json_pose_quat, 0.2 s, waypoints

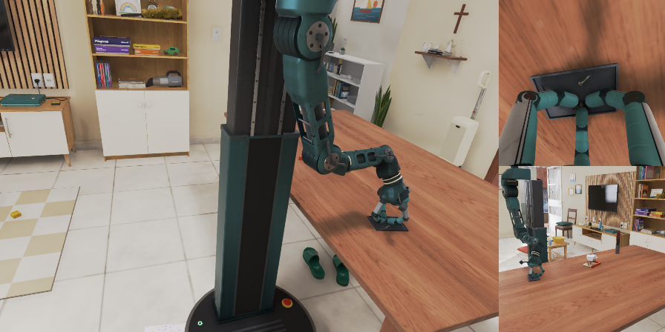R 74 425 1, 0 1 -100, -81 -59 0, 13, tips 0 -15 136, 13 8 136, -12 7 134. Base. Camera 772 -365 627, -84 32 -44, 32 94 8
{"arm": {"position": [0.074, 0.425, 0.001], "rotation": [0.003, -0.892, 0.452, 0.002], "gripper": 0.013, "thumb": [0.000, -0.015, 0.136], "index": [0.013, 0.008, 0.136], "middle": [-0.012, 0.007, 0.134]}, "base": [0.000, 0.000, 0.000]}

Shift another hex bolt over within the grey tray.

{"arm": {"position": [0.075, 0.424, -0.004], "rotation": [0.000, -0.892, 0.453, -0.001], "gripper": 0.014, "thumb": [0.000, -0.014, 0.137], "middle": [-0.014, 0.008, 0.137]}}
